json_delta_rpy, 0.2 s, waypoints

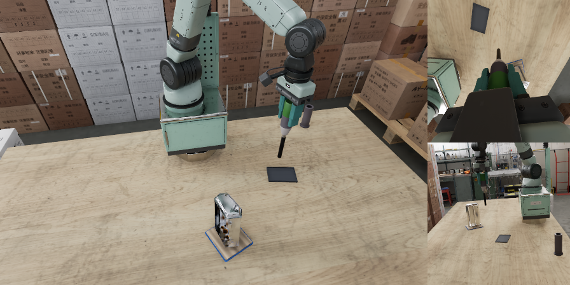R 338 246 365, 0 -1 -100, 97 26 0, 35. Camera 904 -67 800, -75 13 -65, 18 98 -1

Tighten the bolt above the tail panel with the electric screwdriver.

{"arm": {"position": {"x": 52.0, "y": -88.6, "z": 13.8}, "rotation": {"roll": 0.0, "pitch": -0.4, "yaw": 1.5}, "grip": 0.27}}
